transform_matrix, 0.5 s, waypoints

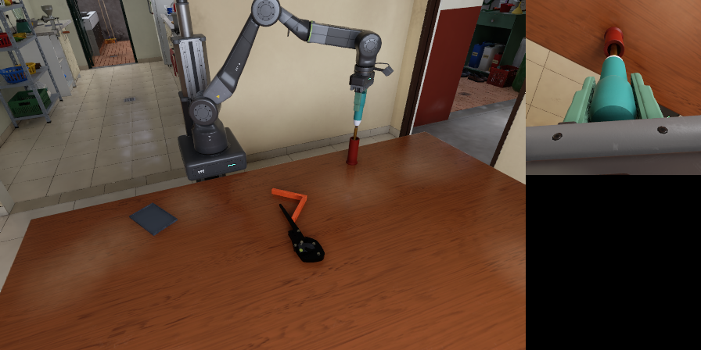R 332 545 251, -1 -1 -100, 57 -82 0, 38. Base. Camera 1301 -164 703, -80 25 -55, 33 94 -4
matrix: 0.823 0.568 -0.007 0.332 0.568 -0.823 -0.009 0.545 -0.011 0.004 -1.000 0.251; gripper: 0.038
base: 0.000 0.000 0.000

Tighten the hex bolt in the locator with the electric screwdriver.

matrix: 0.826 0.563 -0.001 0.369 0.563 -0.826 -0.004 0.505 -0.003 0.003 -1.000 0.309; gripper: 0.028
